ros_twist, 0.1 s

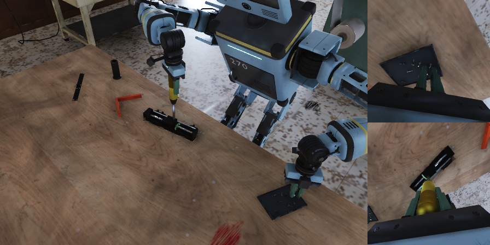R 471 -116 223, 0 0 -100, -34 -94 0, 35. L 427 450 29, 11 8 -99, -54 84 0, 10. Base. Camera 1092 535 879, -53 -50 -68, -70 72 1

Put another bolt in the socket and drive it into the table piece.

right_twist: {linear: {x: 0.006, y: -0.009, z: -0.002}, angular: {x: 0.00, y: 0.00, z: 0.00}}
right_gripper: {position: 0.025}
left_twist: {linear: {x: 0.000, y: 0.000, z: 0.000}, angular: {x: 0.00, y: 0.00, z: 0.00}}
left_gripper: {position: 0.010}
cmd_vel: {linear: {x: 0.000, y: 0.000}, angular: {z: 0.00}}
